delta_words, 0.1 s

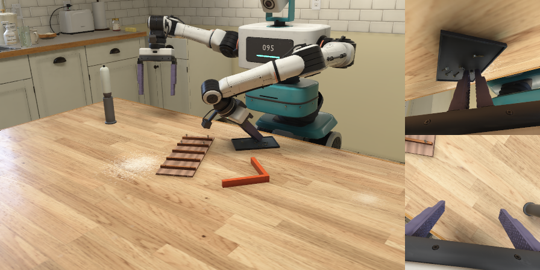R -191 387 1516, -5 97 -23, -97 0 23, 117. L 170 495 1286, 59 72 36, -52 0 85, 11. Base. Camera 1275, -1 35 94, 100 3 0

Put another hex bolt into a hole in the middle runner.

R right 0 L right 0 tipaway 0 close 5 B500500500
